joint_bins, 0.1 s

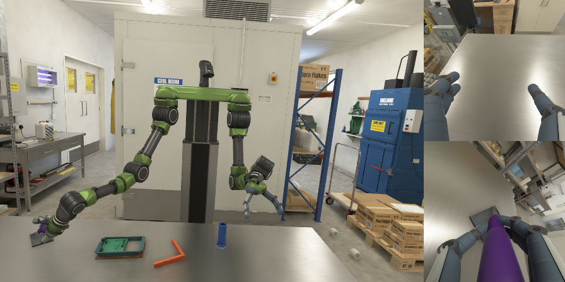R joints 29 32 57 -27 -69 119, 527 -665 837, -46 -75 -48, -67 -6 74, 17, tips 0 -17 144, 12 15 146, -12 19 146. L joints 12 8 121 40 -86 73, 633 264 1013, 78 16 -60, 9 -99 -14, 118, tips 0 68 145, 12 -67 146, -12 -67 147. Torso joints 597. Base. Camera 1473 0 1433, -98 5 -17, 4 100 6

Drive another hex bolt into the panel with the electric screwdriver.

128 130 125 130 123 118 5 128 128 128 128 128 128 128 128 128 128 128 128 128 128 128 238 128 128 128 128 128 128 128 128 128 128 128 128 128
